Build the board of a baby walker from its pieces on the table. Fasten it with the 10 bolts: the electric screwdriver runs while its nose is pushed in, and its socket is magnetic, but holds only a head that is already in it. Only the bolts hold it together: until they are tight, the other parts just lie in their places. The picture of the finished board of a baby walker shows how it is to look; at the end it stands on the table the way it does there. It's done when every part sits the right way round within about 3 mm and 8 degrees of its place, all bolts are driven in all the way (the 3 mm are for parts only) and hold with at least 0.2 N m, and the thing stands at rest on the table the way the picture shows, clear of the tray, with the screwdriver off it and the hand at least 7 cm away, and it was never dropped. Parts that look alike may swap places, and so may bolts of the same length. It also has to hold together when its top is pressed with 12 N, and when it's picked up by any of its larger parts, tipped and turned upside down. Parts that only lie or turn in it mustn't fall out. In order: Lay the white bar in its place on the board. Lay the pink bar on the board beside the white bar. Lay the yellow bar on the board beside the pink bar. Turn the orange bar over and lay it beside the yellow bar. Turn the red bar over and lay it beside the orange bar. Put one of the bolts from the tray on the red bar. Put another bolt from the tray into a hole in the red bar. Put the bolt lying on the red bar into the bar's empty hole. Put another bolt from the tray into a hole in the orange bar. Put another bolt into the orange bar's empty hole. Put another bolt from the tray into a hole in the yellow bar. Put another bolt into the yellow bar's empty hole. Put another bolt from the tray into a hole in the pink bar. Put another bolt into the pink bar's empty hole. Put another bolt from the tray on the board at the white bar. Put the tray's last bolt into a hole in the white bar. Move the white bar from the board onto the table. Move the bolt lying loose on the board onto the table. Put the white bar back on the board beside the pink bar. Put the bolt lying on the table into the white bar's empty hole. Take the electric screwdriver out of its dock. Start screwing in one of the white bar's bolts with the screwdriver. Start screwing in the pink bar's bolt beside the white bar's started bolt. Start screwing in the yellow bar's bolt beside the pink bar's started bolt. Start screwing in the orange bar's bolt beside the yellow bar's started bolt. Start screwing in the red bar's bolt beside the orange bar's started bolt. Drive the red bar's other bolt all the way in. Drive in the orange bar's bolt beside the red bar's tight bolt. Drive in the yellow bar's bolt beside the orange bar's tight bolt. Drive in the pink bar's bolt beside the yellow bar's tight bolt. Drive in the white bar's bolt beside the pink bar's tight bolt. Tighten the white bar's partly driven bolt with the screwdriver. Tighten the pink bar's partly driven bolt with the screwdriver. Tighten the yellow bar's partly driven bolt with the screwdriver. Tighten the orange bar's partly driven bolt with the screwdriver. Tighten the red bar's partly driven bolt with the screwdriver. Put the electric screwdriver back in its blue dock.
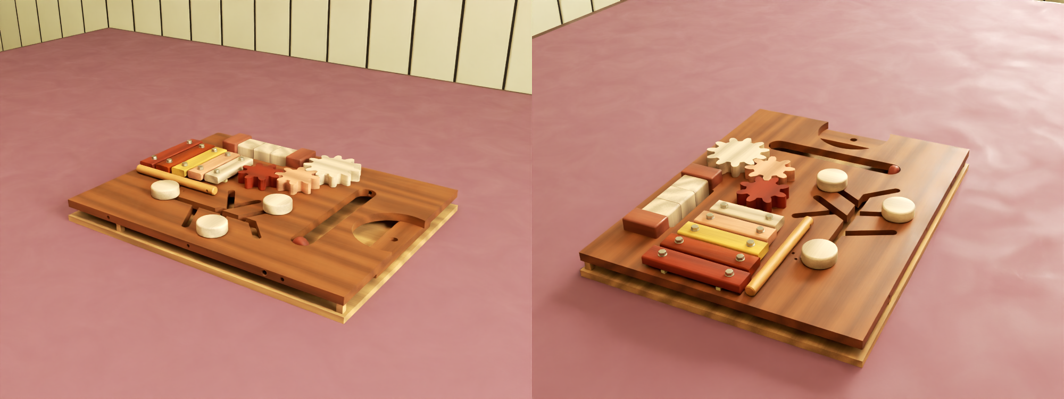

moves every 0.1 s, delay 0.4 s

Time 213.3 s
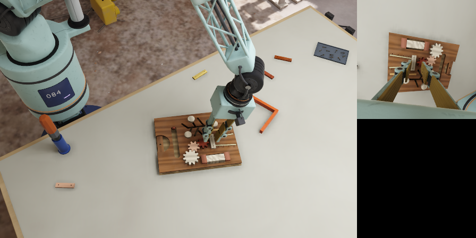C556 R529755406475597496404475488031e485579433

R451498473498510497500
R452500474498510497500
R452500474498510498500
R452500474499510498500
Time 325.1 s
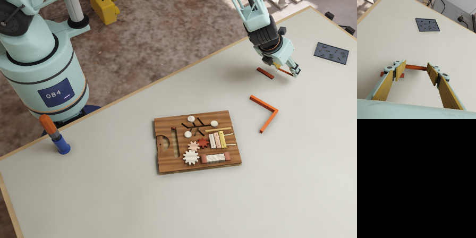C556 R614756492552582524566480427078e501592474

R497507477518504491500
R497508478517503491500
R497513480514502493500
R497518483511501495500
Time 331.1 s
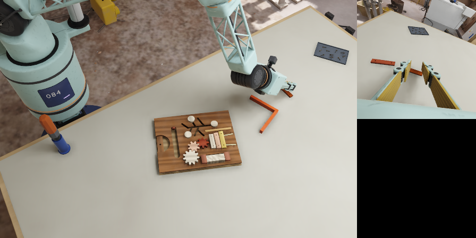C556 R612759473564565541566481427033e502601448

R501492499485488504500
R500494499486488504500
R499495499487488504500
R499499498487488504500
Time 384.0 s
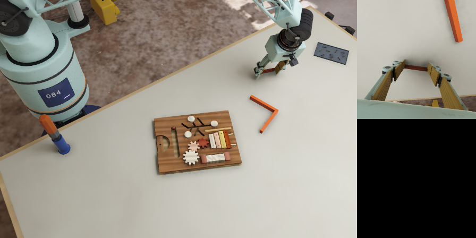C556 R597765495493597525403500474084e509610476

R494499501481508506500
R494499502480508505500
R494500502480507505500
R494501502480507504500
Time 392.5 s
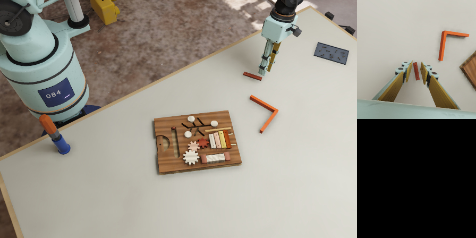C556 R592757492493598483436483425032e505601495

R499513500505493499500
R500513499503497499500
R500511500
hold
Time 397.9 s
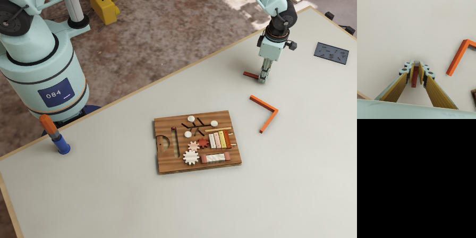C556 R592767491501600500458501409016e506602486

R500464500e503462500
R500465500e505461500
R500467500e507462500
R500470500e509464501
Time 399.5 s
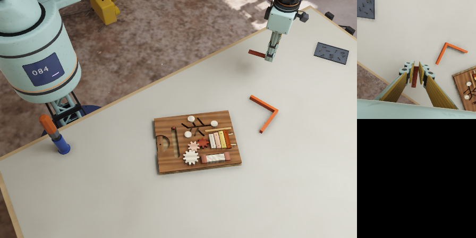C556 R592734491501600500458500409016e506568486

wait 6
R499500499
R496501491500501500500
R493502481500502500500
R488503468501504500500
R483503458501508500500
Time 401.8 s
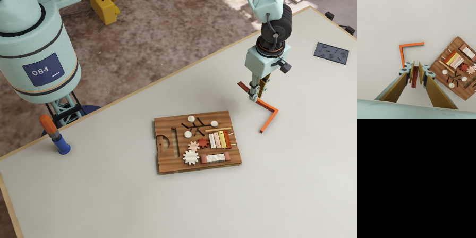C556 R572738442501600501421502439016e500560453

R479514451499517500500
R479517453499516500500
R481521458499513500500
R484525465499510500500
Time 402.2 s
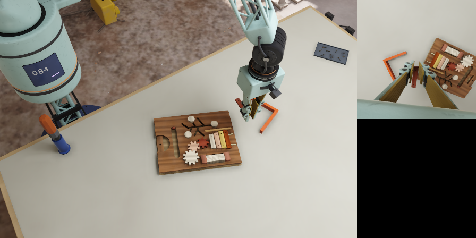C556 R563741419501600501407501462016e497560439

R489528476498506500500
R494526486498503500500
R498521495
R500514499
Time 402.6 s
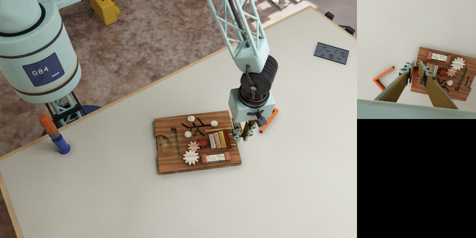C556 R554749400501600502402501483016e494565424

R500507501
hold
hold
hold
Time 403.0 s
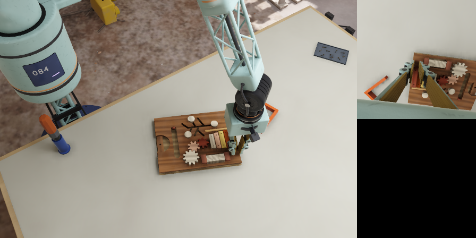C556 R552758395500600501401500487016e495573418

hold
hold
hold
hold
hold
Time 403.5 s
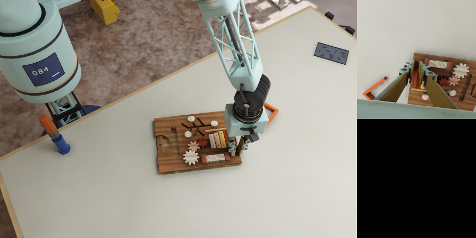C556 R552760395501600500401500487016e496574419

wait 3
R500502500
R501504501
R501505501
R501505501
hold
R500503500
hold
R500502500500500500514
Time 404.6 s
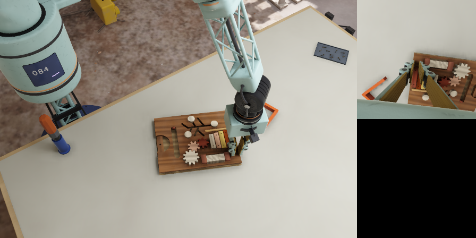C556 R552761395500600500401500487016e497575419

R500501500500500500507
hold
hold
hold
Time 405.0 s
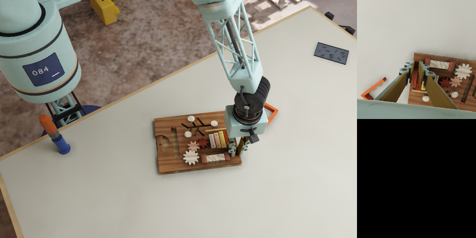C556 R552762395500600500401500487016e497576419

hold
R501500499
R501500497
R501500494
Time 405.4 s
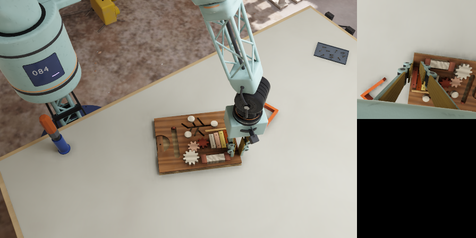C556 R552763395500600500401500487024e497576419

R501500492
R501500492
R501500495
R501500497
hold
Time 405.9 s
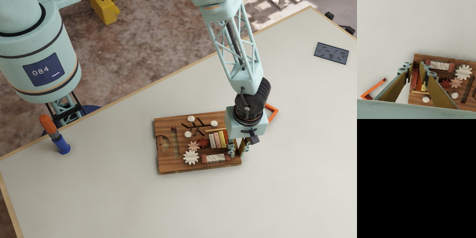C556 R553763394500600500401500487024e497577418

hold
hold
hold
hold
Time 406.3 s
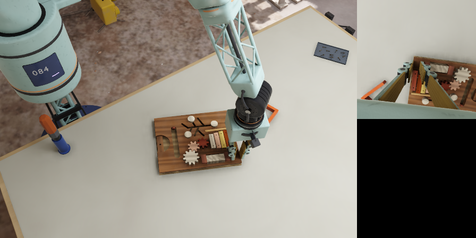C556 R553763392500600500401500487024e496577416

hold
hold
hold
R501501500500501500484
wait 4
R499500502
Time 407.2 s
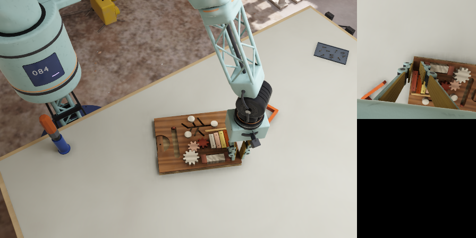C556 R553763392500600500401500487024e497577416

R499500505
R499500507
R499500506
R499500505
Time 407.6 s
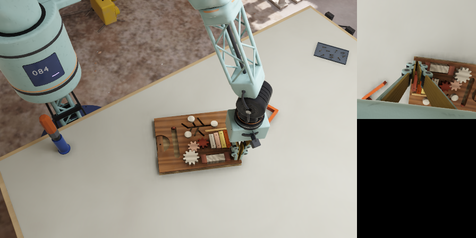C556 R553763392500600500401500488005e497578416

R499500504
R500500503
R500500502
hold
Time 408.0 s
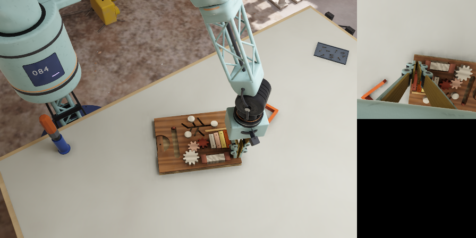C556 R553763394501600500401500488005e497577418

hold
hold
hold
hold
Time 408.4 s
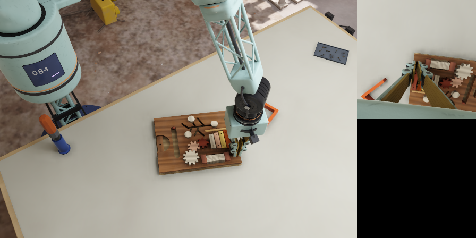C556 R553763395501600500401500488005e497577419

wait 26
R500499500
R500493500
R500484499
R500475500
R500470501
R501473502
R501479501
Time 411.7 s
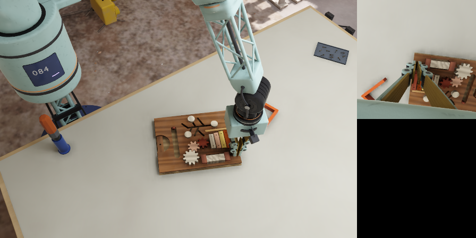C556 R553762395500600500401500488005e497576419

R500490500
R500496500
hold
hold
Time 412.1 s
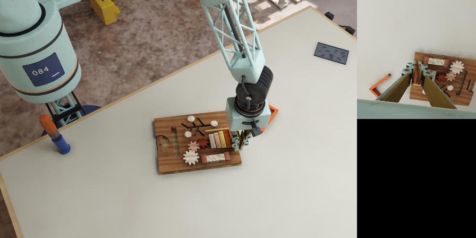C556 R553751396501600500401501488005e494567420

hold
hold
B500502500
B500505500
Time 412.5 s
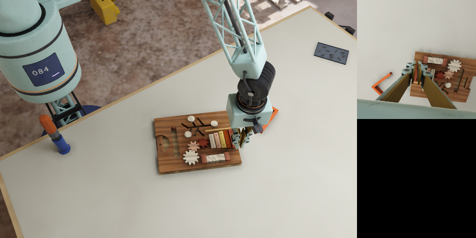C556 R553748396501600500401500488005e493565421

B500510500
B500515500
B500520500
B500525500
B500530500
B500534500
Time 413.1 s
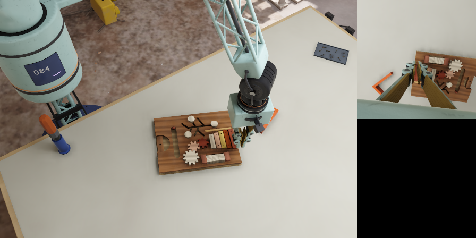C556 R554748396501600500401501488005e494565422

B500538500
B500543500
B500547499
B500550499
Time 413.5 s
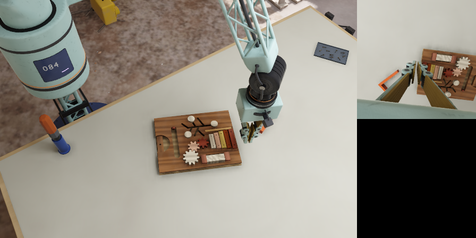C556 R561748401501600500401501488005e502565427

B500554500
B500557500
B501561500
B501563500
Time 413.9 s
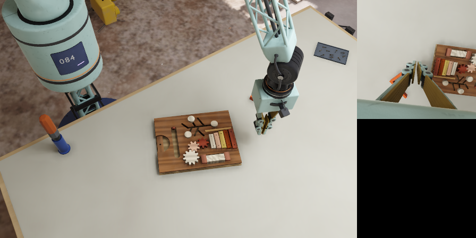C556 R577748411501600500401501488005e517565437

B500566500
B499568500
B500571499
B501572499
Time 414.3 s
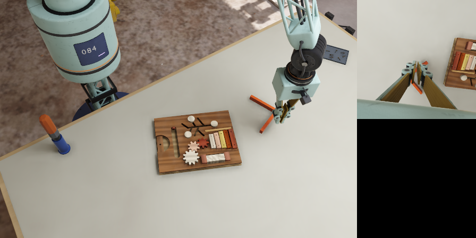C556 R596748424501600500401501488005e536565449

B500574500
B499574500
B500575500
B501575499
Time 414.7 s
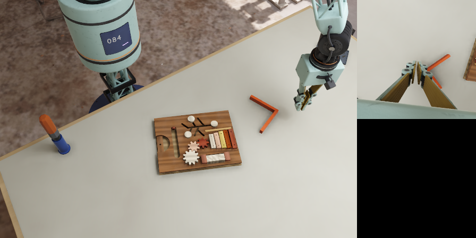C556 R619748439501600500401501488005e559565464

B500576499
B499575500
B500574500
B501573500
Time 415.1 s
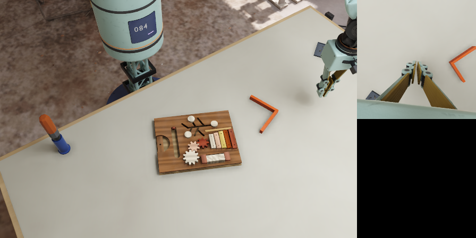C556 R645748456500600500401500488005e585565481

B500572499
B499571500
B500569500
B500567500
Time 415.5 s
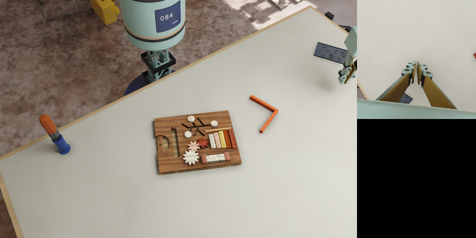C556 R671748472500600500401500488005e611565498

B500564499
B500562500
B500558500
B500555500
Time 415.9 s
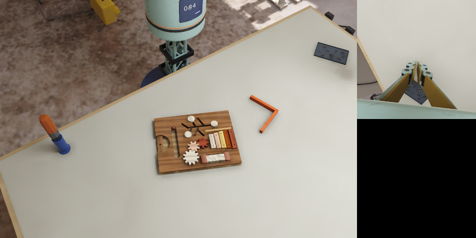C556 R695748488500600500401500488005e635565514

B500551500
B500548500
B500544500
B500539499
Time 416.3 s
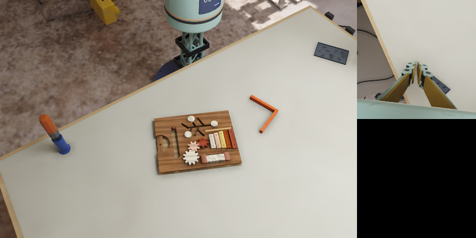C556 R717748502500600500401500488005e657565527

B500535499
B500530500
B499526500
B499521500
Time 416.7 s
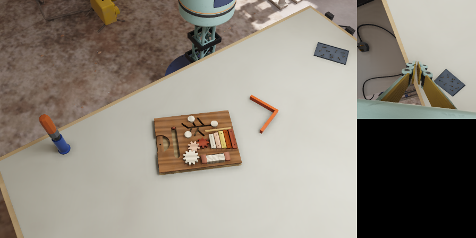C556 R733748513500600500401500488005e673565538

B500516500
B501511500
B500507500
hold
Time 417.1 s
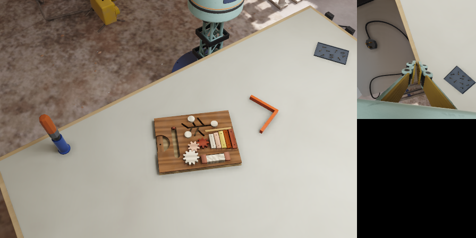C556 R743748519500600500401500488005e684565545

hold
hold
hold
hold
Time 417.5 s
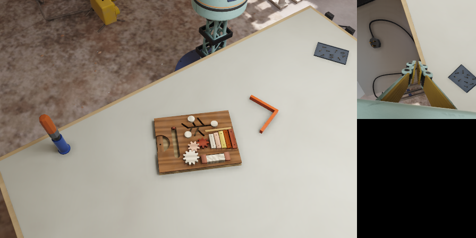C556 R748748522500600500401500488005e688565548

hold
hold
hold
hold
